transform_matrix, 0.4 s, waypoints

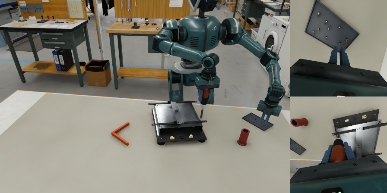R 569 -132 236, -1 -1 -100, 0 -100 1, 34. L 568 251 43, 0 -2 -100, 66 75 -2, 10. Base. Camera 1438 -528 822, -84 9 -53, 11 99 -2
right matrix: 1.000 0.002 -0.008 0.569 0.002 -1.000 -0.006 -0.132 -0.008 0.006 -1.000 0.236; gripper: 0.034
left matrix: -0.749 0.663 -0.002 0.568 0.663 0.748 -0.024 0.251 -0.014 -0.020 -1.000 0.043; gripper: 0.010
base: 0.000 0.000 0.000

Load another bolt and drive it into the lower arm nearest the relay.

right matrix: 1.000 0.002 -0.008 0.569 0.002 -1.000 -0.006 -0.132 -0.008 0.006 -1.000 0.237; gripper: 0.000
left matrix: -0.731 0.682 0.000 0.568 0.682 0.731 0.002 0.254 0.001 0.002 -1.000 0.035
